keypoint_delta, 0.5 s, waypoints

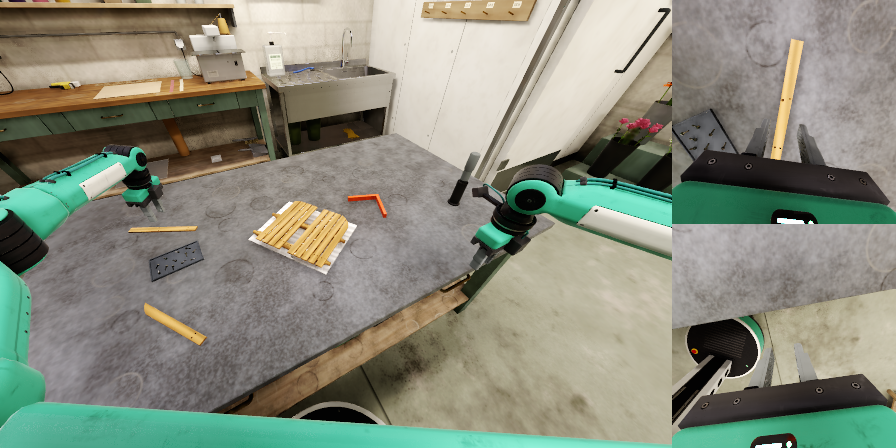R 352 439 329, 0 100 0, 89 0 45, 30. L -622 512 586, -13 99 -1, -4 0 100, 40. Base. Camera 592, 0 69 72, 100 0 0

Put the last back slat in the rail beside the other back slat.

R500500500500500500500500500 L484568501528501501528501501 B500500500
